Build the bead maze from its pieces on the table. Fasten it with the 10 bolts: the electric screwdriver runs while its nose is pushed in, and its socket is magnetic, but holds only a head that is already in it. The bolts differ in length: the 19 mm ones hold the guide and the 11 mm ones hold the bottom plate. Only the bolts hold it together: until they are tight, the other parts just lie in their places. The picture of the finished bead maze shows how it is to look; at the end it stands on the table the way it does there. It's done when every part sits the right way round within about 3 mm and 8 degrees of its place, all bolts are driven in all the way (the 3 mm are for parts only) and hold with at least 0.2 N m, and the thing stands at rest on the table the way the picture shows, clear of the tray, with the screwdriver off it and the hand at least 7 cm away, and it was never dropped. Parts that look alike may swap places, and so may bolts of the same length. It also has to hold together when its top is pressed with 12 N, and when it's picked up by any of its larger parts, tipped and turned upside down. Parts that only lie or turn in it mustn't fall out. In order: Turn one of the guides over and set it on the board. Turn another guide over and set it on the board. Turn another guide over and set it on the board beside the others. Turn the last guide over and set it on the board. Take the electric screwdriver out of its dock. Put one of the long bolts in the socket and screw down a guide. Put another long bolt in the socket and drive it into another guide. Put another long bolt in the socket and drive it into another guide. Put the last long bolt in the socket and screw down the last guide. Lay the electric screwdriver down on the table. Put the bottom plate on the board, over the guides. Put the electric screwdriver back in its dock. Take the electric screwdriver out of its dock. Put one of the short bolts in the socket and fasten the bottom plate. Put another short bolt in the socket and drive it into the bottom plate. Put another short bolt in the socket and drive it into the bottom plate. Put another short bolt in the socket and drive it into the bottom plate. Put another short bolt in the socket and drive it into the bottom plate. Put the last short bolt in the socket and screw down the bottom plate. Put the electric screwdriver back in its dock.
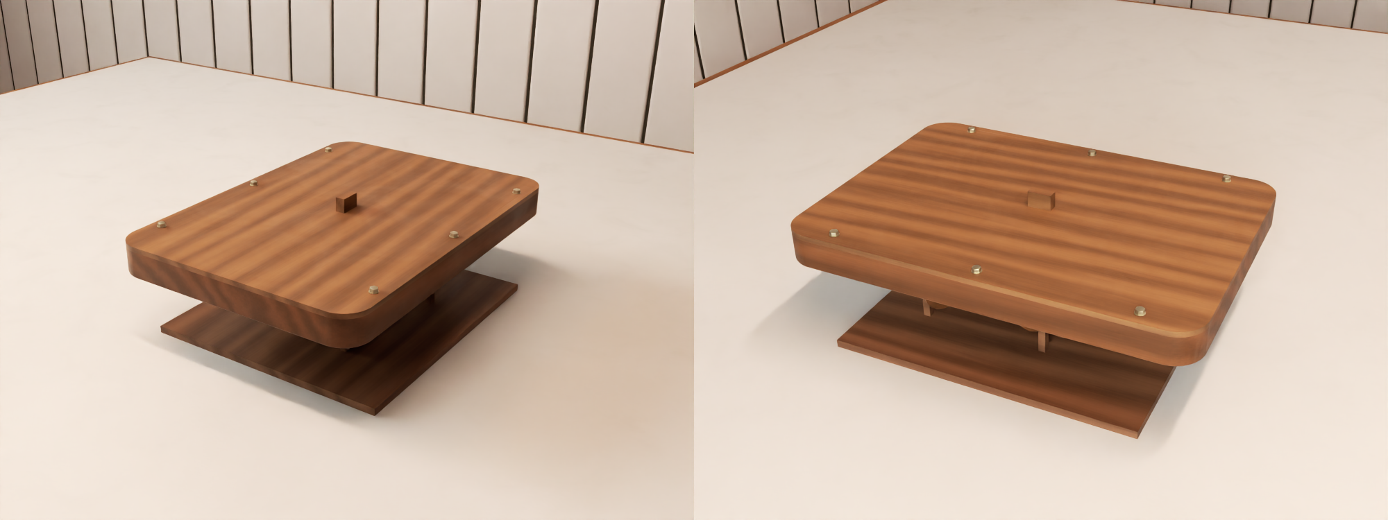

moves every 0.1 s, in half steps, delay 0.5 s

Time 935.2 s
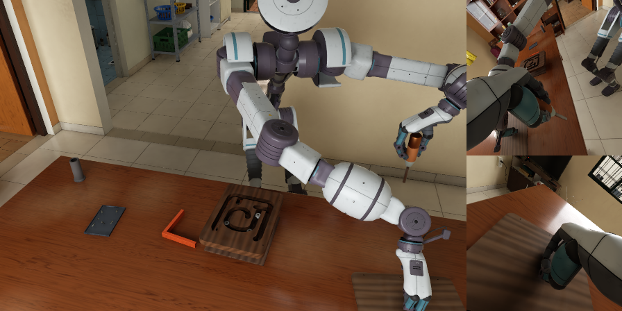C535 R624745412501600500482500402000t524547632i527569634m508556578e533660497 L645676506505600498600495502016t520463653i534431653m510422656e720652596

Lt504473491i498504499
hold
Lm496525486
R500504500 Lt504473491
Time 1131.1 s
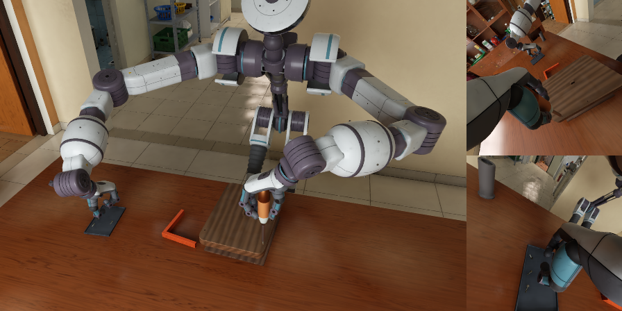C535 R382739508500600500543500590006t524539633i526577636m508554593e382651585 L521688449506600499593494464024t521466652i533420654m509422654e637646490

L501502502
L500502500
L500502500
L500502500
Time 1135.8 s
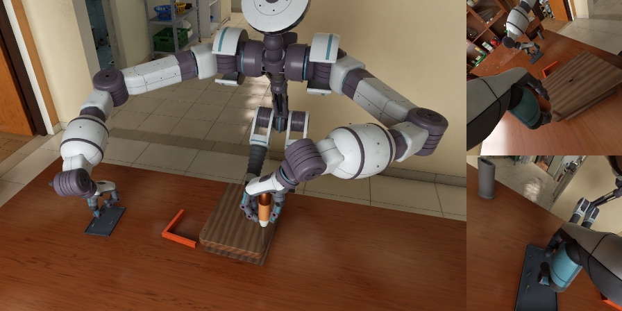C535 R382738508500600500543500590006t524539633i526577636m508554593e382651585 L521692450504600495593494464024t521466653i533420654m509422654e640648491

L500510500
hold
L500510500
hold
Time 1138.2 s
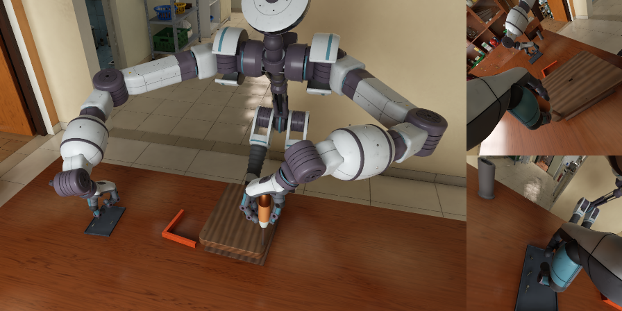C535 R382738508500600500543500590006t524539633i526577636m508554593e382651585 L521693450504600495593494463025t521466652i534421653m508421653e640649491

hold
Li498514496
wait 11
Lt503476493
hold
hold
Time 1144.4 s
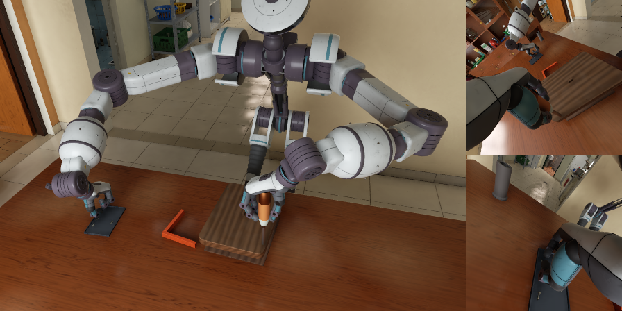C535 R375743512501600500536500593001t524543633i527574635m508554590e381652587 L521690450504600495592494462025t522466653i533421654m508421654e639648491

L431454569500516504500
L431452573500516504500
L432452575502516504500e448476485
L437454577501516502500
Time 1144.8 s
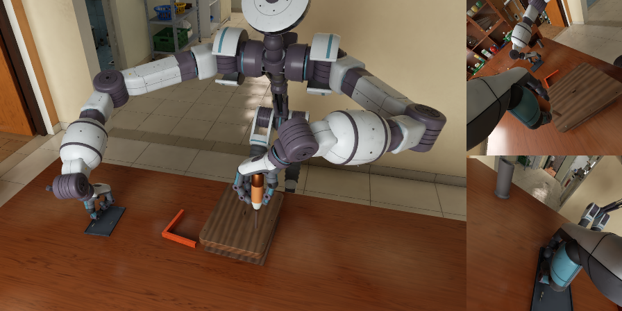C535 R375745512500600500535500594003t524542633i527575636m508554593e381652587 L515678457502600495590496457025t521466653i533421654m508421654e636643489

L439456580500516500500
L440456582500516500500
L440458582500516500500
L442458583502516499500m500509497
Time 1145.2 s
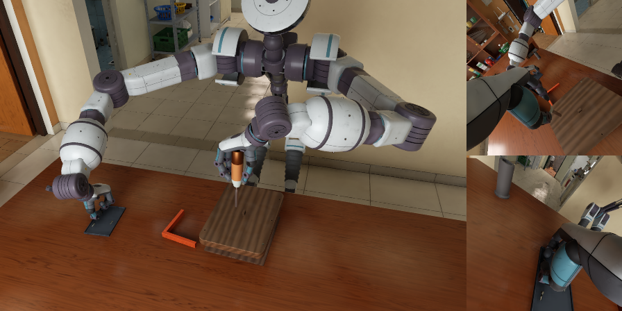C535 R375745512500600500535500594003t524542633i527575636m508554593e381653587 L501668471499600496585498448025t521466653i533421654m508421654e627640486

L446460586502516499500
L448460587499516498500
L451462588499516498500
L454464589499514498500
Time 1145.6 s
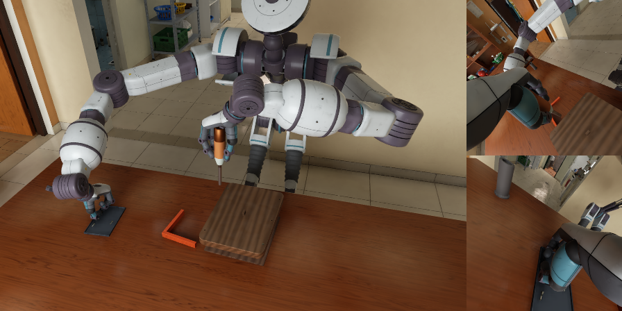C535 R375745512500600500535500594003t524542633i527575636m508554593e381653587 L488659487499600495579498439025t521466653i533421654m508421654e615635483

L458468584498514496500
L467478574498512496500
L476488556501510497500
L486500531
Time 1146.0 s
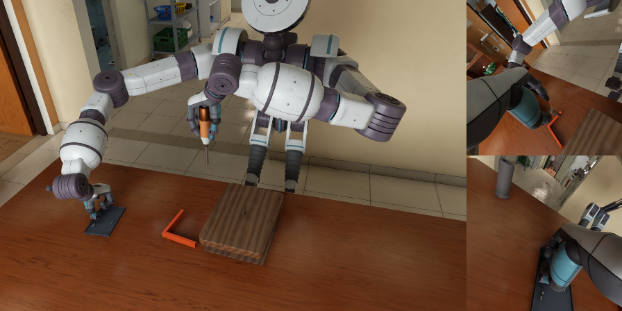C535 R375745512500600500535500594003t524542633i527575636m508554593e381653587 L477652504500600495571497430025t521466653i533421654m508421654e601629482

L494506512i498514495
hold
hold
hold
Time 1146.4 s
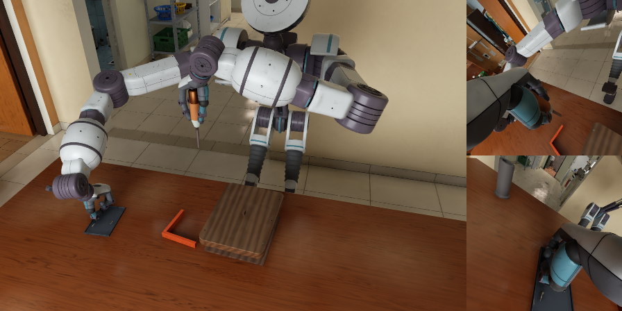C535 R375745512500600500535500594003t524542633i527575636m508554593e381653587 L469646521502600494564494424025t521466653i533421654m508421654e588623482

hold
hold
hold
R500502500
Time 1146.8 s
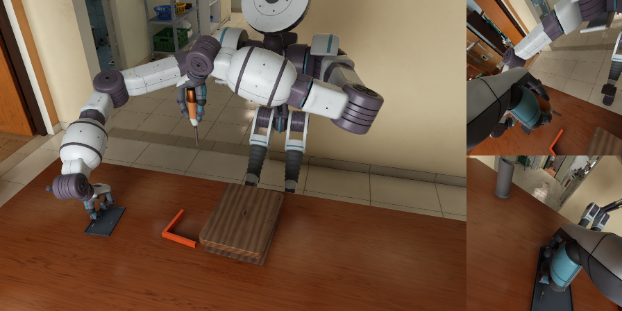C535 R375745512500600500535500594003t524542633i527575636m508554593e381653587 L468647523502600495563495423025t521466653i533421654m508421654e585623483

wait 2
R500502500
Rt500501500i499499500
hold
Rt500503499i500498499m500500499
Rt501505498i501496498m500500496
R500502500t501505498i501495498
Rm500500496
Rt500502499m500500496
Rt500502500i500499500m500500496
Rt500502500i500498500m500500496
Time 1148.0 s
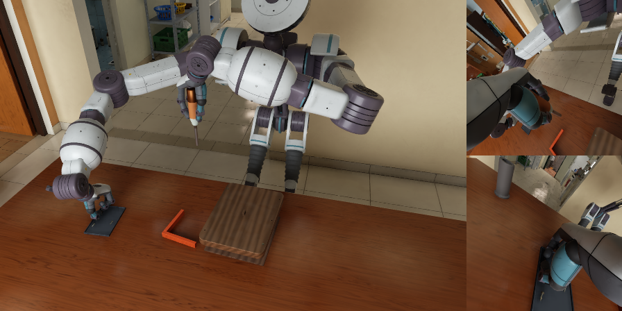C535 R375745512500600500535500594000t524543633i527574635m508554593e381653587 L468647523502600495563495423025t521466653i533421654m508421654e585623483

Rt500502500m500500496
R500502500t500502500i500498500m500500496 Lt501476492
Rt500503500i500498500m500500496
R500502500i500498500m500501497
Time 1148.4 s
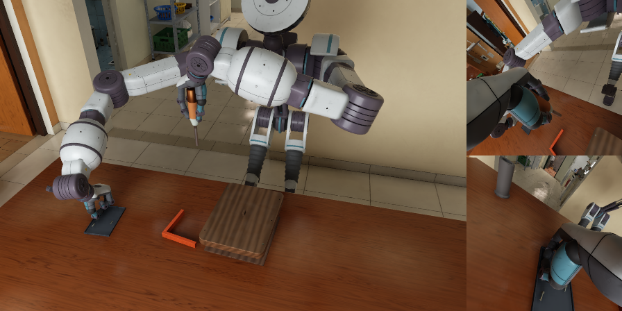C535 R375745512500600500535500594000t525548631i528569633m509554587e381653587 L468647523502600495563495423025t521466653i533421654m508421654e585623483

R500502500t500503499i500497499m500501498
Rm500502498
hold
Rt500503499
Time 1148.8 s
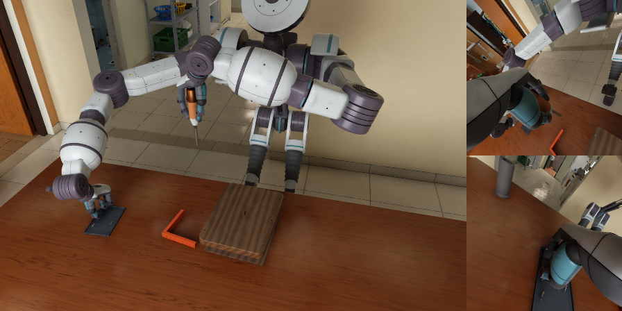C535 R375745512500600500535500594000t525549631i528568633m509554582e381653587 L468647523502600495563495423025t521466653i533421654m508421654e585623483

hold
hold
hold
R500500500t500502499i500497499
R500494500i500498500
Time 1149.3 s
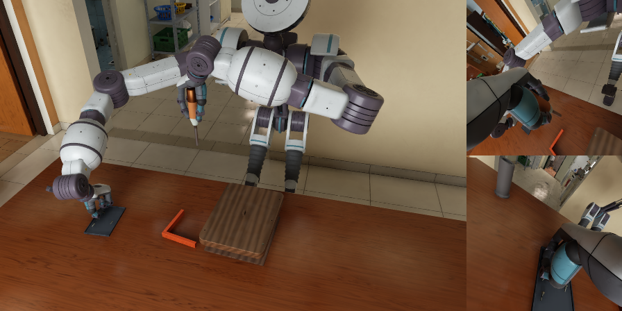C535 R375745512500600500535500594000t525550632i528567634m509556578e381653587 L468647523502600495563495423025t521466653i533421654m508421654e585623483

R500484500t500501500
R502472499m500499501
R503470501t500501500
Rm500499502 Lm501509496
R500504500i500499500m500500502
Li498513496
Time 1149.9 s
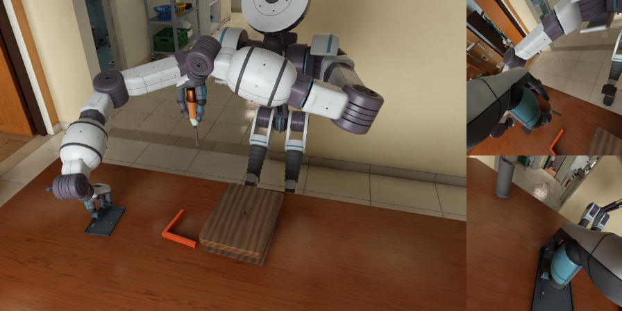C535 R375745512500600500535500594000t525550632i528567634m509556578e381653587 L468647523502600495563495423025t521466653i533421654m508421654e585623483

Rm500500501
Rm500500501
hold
hold
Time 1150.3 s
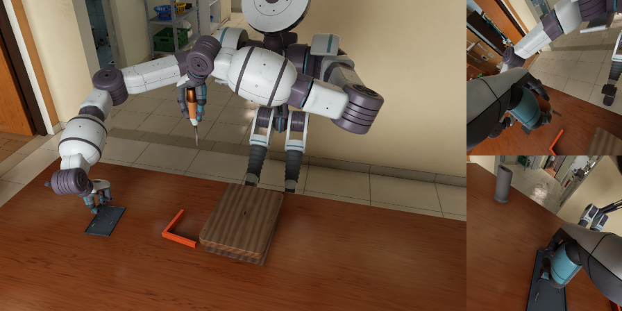C535 R375740512500600500535500594000t525551632i528567634m509555580e381651588 L468647523502600495563495423025t521467653i533421654m509421654e585623483

R509492496t500499500i500501500m500500502 Lt502476493
R522486490t500495501i500504501m500501504
R534484484t500492501i499508501m500500506
R540486481t500492501m500500508
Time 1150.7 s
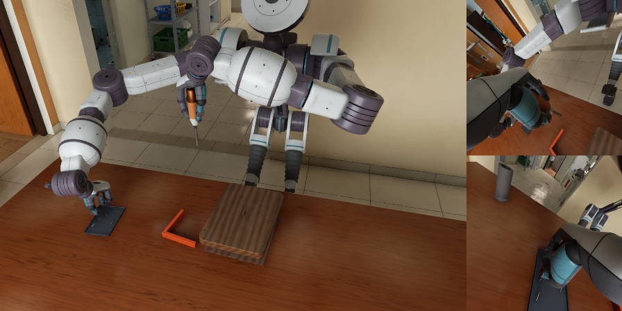C535 R375741512500600500535500594000t525551632i528566635m509555581e381651588 L468647523502600495563495423025t521466653i533421654m509421654e585623482

R531492485 Lt503476493
Rm500499505
Rm500500502
R498500501m500499502
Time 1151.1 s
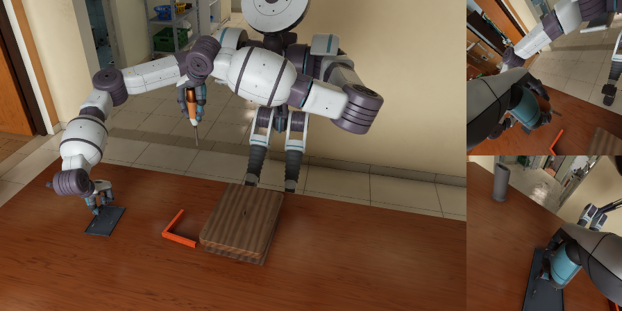C535 R378740511500600500535500594000t524548633i528569635m509556584e381651588 L468647523502600495563495423025t521466653i533421654m509421654e585623483

Rm500500501
hold
hold
hold
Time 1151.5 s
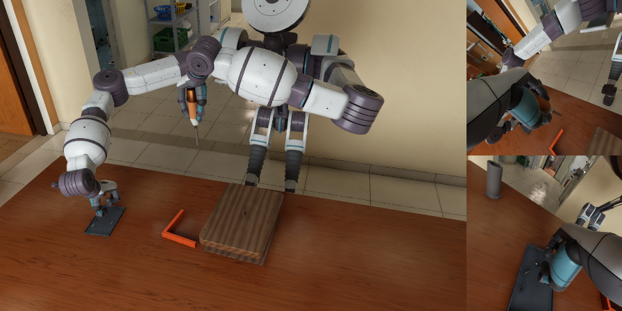C535 R383738508500600500535500594003t524542633i527575636m509555592e382651585 L468647523502600495563495423025t521466653i533421654m509421654e585623483

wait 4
R496502497500494500500
R489504492500486500500 Lt503475493
R480508485500476500500
R473512480500466500500
R473516480500464500500
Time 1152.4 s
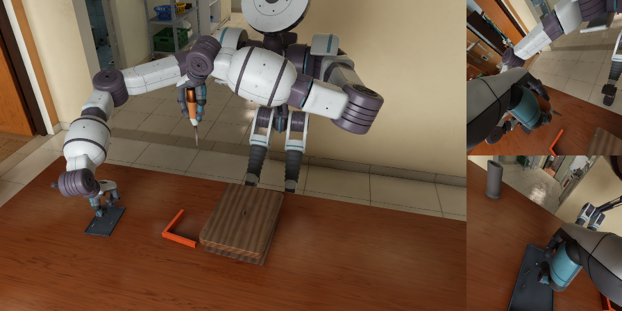C535 R383738509500600500535500594003t524541633i527575636m509554593e382651586 L468647523502600495563495423025t521466653i533421654m509421654e585623483

R478520482499468503500
R486520489499478503500
R493516495
R497512499
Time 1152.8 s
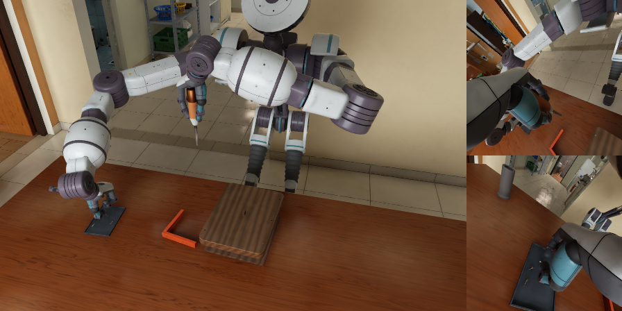C535 R380739507501600500524500597003t524541633i527575636m509554593e383651583 L468647523502600495563495423025t522466653i533421654m509421654e585623483

R500510500
Lm499510496
hold
hold
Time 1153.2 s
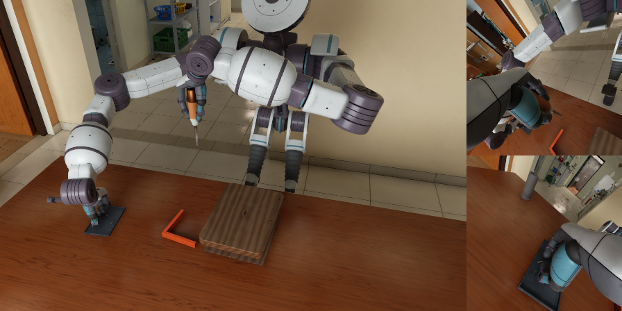C535 R376743503501600500504500600003t524541633i527575636m509554593e385652579 L468647523502600495563495423025t522466653i534421654m509421654e585623483

hold
hold
hold
hold
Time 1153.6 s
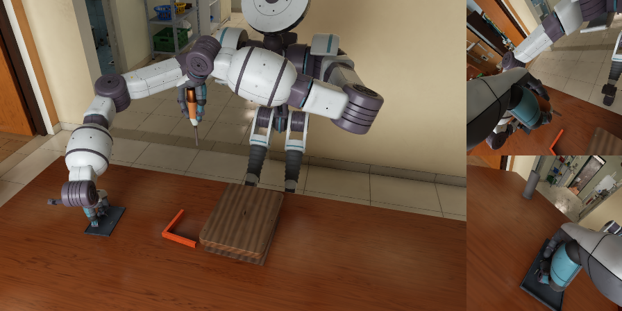C535 R376745503500600500504500600003t524541633i527574635m509554593e385653579 L468647523502600495563495423025t522466653i533421654m509421654e585623483

Rt500503500i500497500
Rt500502499i500498499m500500499
Rt500503499i500497499m500499496
Rt500503499i500498499
Rm500500496
Rm500500496
Ri500499500m500500496
Rt500501500m500500496
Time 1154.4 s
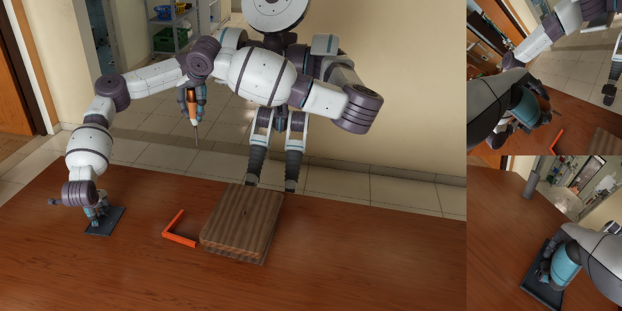C535 R376745503500600500504500600000t524543633i527572635m509554593e385653579 L468647523502600495563495423025t522466653i533421654m509421654e585623483

Ri500499500
Rt500501500i500499500m500501498
Rt500501500i500499500
Rt500501500i500499500
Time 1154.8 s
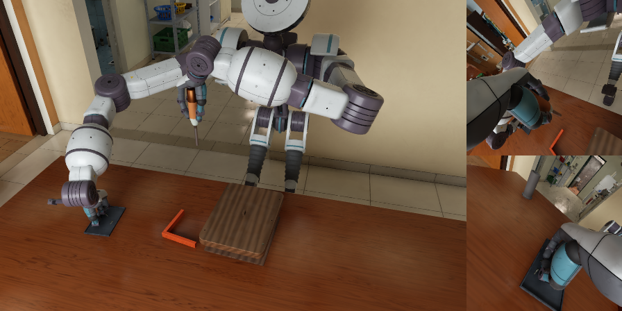C535 R376745503500600500504500600000t524546632i527571634m509554587e385653579 L468647523502600495563495423025t522466653i533421654m509421654e585623483

Rt500501500i500499500
Rt500501500i500499500
Rt500501500i500499500
Rt500501500i500499500
hold
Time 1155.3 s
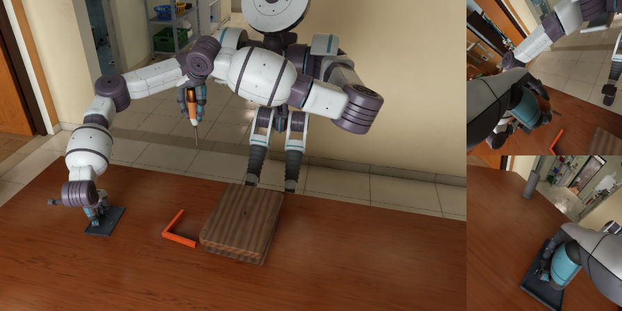C535 R376745503500600500504500600000t524547632i527569634m509555583e385653579 L468647523502600495563495423025t522466653i533421654m509421654e585623483

Rt500502500i500498500
Rt500502499
hold
hold
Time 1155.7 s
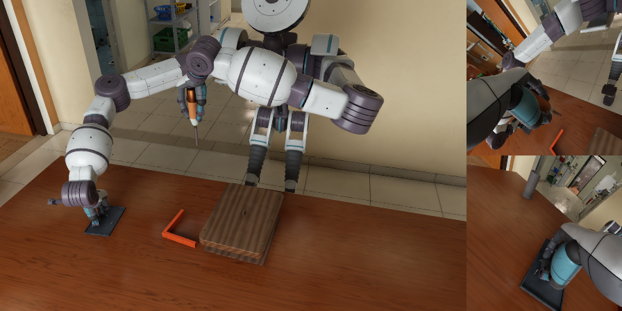C535 R376745503500600500504500600000t525547632i527569635m509555583e385653579 L468647523502600495563495423025t522466653i533421654m509421654e585623483

Rt500503499
hold
R504498500
R511498499
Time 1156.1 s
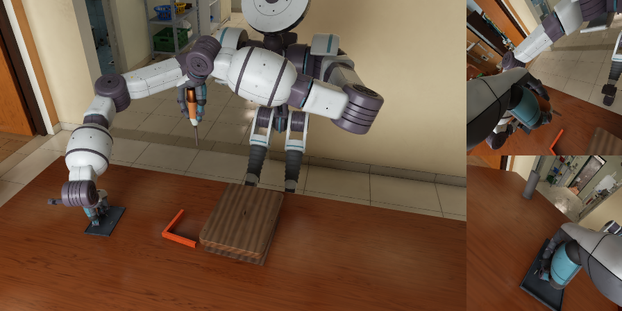C535 R376745503500600500504500600000t524548633i527568635m509555583e385653579 L468647523502600495563495423025t522466653i533421654m509421654e585623483

R515498499i500498499
R517500498
R517500498 Lm500509497
R513500498i500498499
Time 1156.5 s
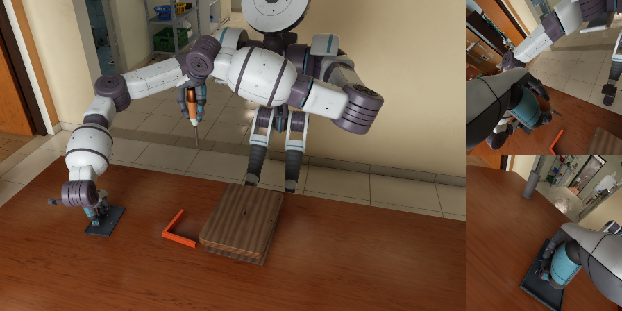C535 R376745503500600500504500600000t524548633i527568635m509555583e385653579 L468647523502600495563495423025t522466653i533421654m509421654e585623483

R506500499
R498500501 Lt502476492
hold
hold
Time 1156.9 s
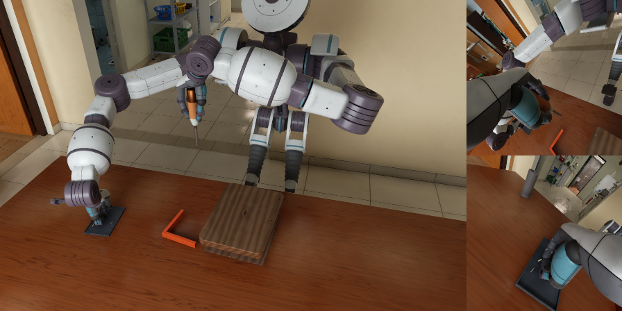C535 R378744503500600500504500600000t524549633i528567635m509555583e385653579 L468647523502600495563495423025t522466653i533421654m509421654e585623483

hold
hold
hold
Rt500499500i500501500m500500502
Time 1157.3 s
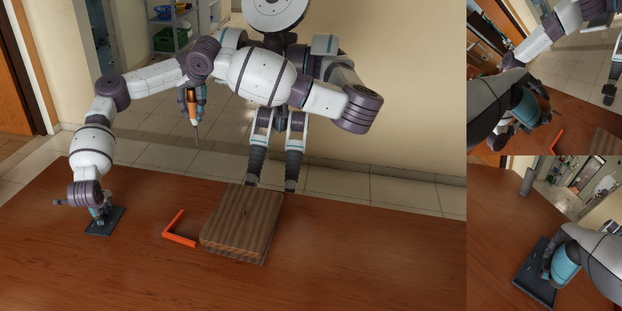C535 R380745503500600500504500600000t524549632i528567635m509555583e385653579 L468647523502600495563495423025t522466653i533421654m509421654e585623483

Rt500495501i499505501m500501504
Rt500493501i499508501m500502506
hold
Rt500496500m500500503
Rm500500502
Rm500499502
hold
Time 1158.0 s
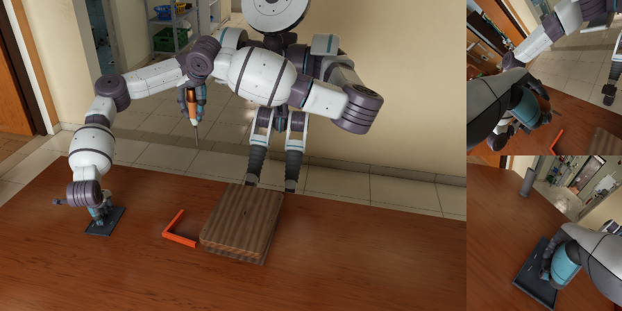C535 R379745503500600500504500600000t524547633i527570635m509555586e385653579 L468647523502600495563495423025t522466653i533421654m509421654e585623483

Rm500499501
Rm500499501
Rm500499501
Rm500499501
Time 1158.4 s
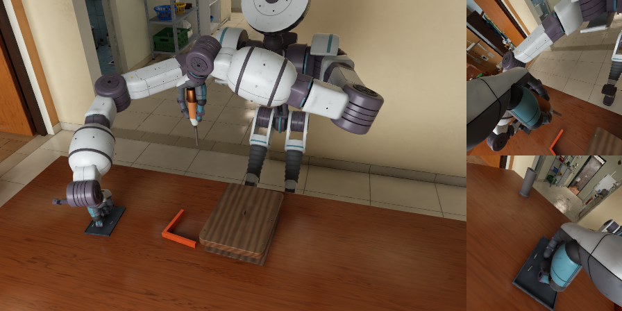C535 R379745503500600500504500600003t524542633i527575636m509556590e385653579 L468647523502600495563495423025t522466653i533421654m509421654e585623483

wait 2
R500494500500498500500
R501488502500496500500t500501500i500499500
R504480503500486500500
R507476505498472501500t500503499i500497499m500500497e490474511
R515478508498456501500m500499496e489458514
R519484513500442500500i500497499 Lt501476493
R520488515500436500500t500499501i500501501m500500499
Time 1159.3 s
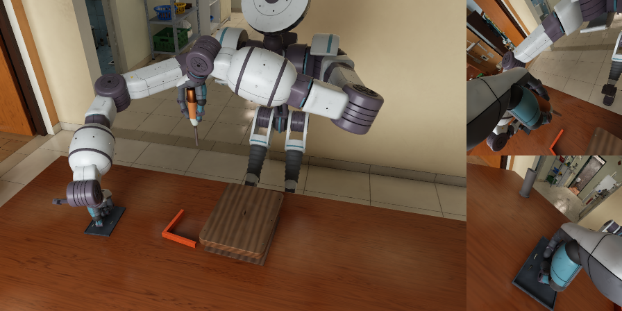C535 R379744503500600500503500600003t524541633i527575636m509554593e385653579 L468647523502600495563495423025t522466653i533421654m509421654e585623483

R520494515502438499500t500500501i500501501m500500503
R518494509500450500500e490480520
R514496506501464502500m500501503 Lm500510496
R507498505501480502500
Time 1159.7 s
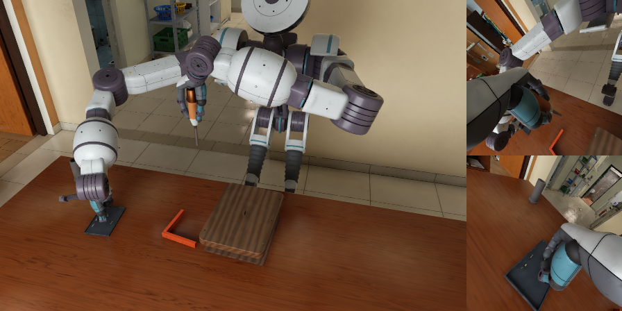C535 R381740504500600499480501598000t524544632i527572635m509554590e383648581 L468647523502600495563495423025t522466653i533421654m509421654e585624482

Li498513496
hold
hold
hold
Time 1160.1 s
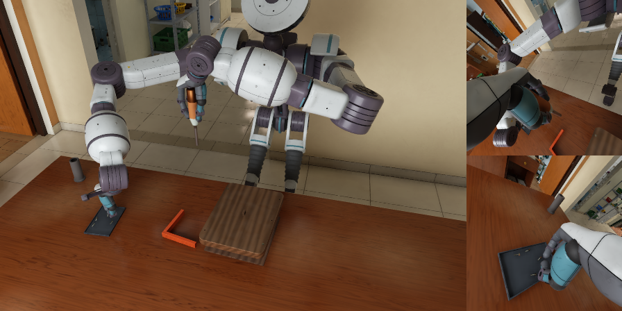C535 R385738507501600499444501583000t524544633i527573636m509553592e381643586 L468647523502600495563495423025t521466653i533421654m509421654e585624483

hold
hold
Lt503475493
hold
Lt503475492
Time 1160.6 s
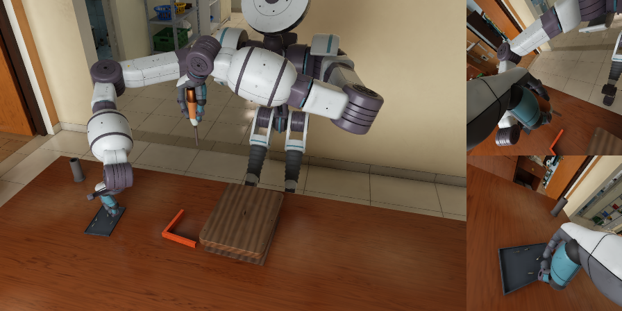C535 R386738507500600500439500579000t524544633i527573636m509554593e380642587 L468647523502600495563495423025t521466653i534421654m509421654e585624482

hold
R502500499500498500500t500498500i500502500
R502502495500490500500
R503504488500480500500t500498500
R502508477500466500500
R503512470500454500500
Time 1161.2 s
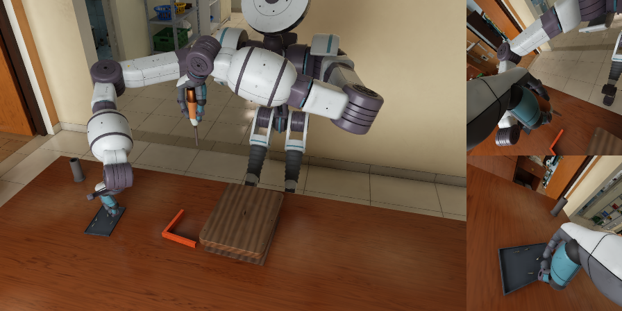C535 R386738507500600500439500579000t524544633i527573636m509554593e380642587 L468647523502600495563495423025t521466653i534421654m509421654e585624482

R502516468500450500500
R502516472498456501500
R500516482498470501500
R500514491497482499500
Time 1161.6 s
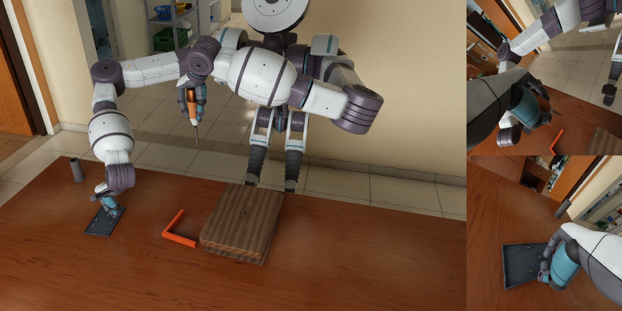C535 R386739506500600500432500573002t524542633i527575636m509555593e381642587 L468647523502600495563495423025t522466653i534421654m509421654e585624482

R501512497
R500508500
hold
hold
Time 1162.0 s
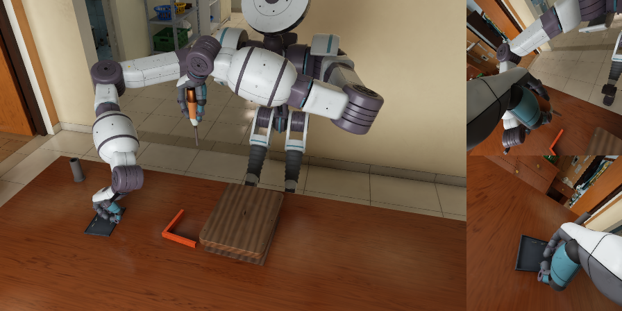C535 R386742499500600501412500548002t524542633i527575636m509555593e381642586 L468647523502600495563495423025t522466653i534421654m509421654e585624483

hold
hold
hold
R500502500
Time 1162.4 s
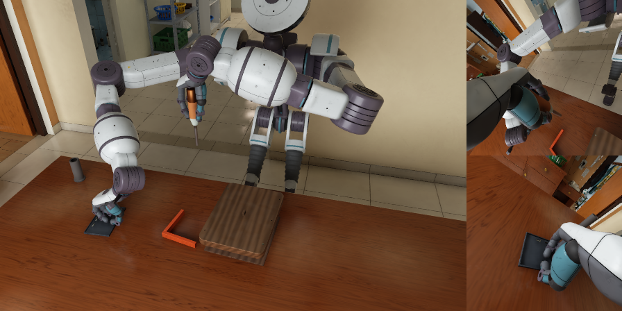C535 R386744499501600500410501543002t524542633i527575636m509555593e381643586 L468647523502600495563495423025t522466653i534421654m509421654e585624482

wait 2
R500502500
hold
Rt500501500i500499500
Ri500499499
R500502500t500503499i500497498m500500499
Rt500505499i500495498m500499496
Rt501505498i501495498
Rm500500496
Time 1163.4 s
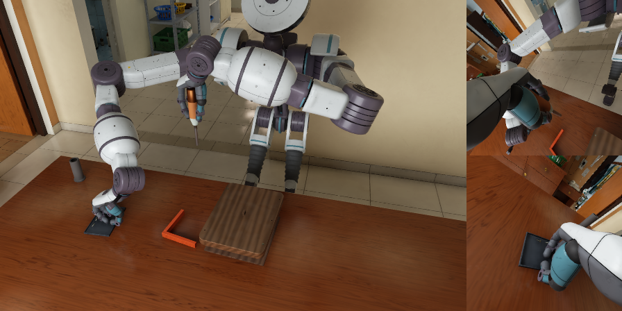C535 R386745499501600500410501544002t524543633i527574636m509555593e381643586 L468647523502600495563495423025t522466653i534421654m509421654e585624482

R500502500t500503499i500497499m500500496
R499502503t499497502i499503502m500500499
R497502504m500500503
R493502503i499503502m500500503
R493502503t500499501m500501505
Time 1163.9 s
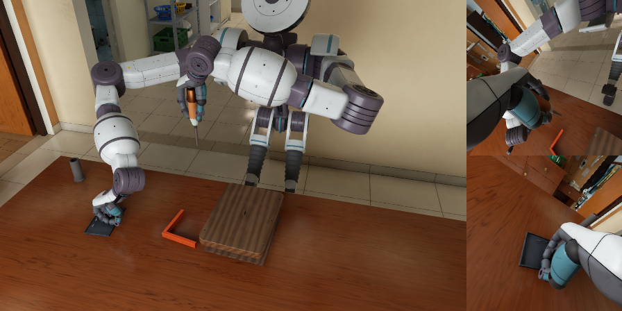C535 R386745499501600500410501544000t525547632i528569633m509554589e381643586 L468647523502600495563495423025t522466653i534421654m509421654e585624482

Rt500504501i500497501
Ri500496501
Rt500505500i500496501
Rt500500499i500500501
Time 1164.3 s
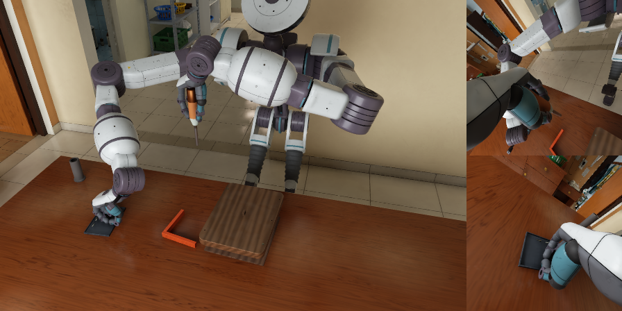C535 R386745499501600500410501544000t524547632i527571635m509554589e381643586 L468647523502600495563495423025t522466653i534421654m509421654e585624482

Rt500502498i500498499m500500499
Rt501503498i501497498m500500496
Rt501504499
Rm500500496
